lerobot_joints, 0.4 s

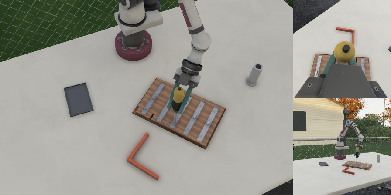R joints -14 31 110 -75 49 105, 457 -32 147, 37 -52 -77, -81 -58 0, 32. Camera 942 -367 1071, -51 23 -83, 42 91 0
{"j1.pos": -14.2, "j2.pos": 30.6, "j3.pos": 110.2, "j4.pos": -74.8, "j5.pos": 48.6, "j6.pos": 105.0, "grip.pos": 40}

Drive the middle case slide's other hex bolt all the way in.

{"j1.pos": -13.9, "j2.pos": 30.9, "j3.pos": 110.2, "j4.pos": -74.0, "j5.pos": 47.9, "j6.pos": 104.8, "grip.pos": 0}
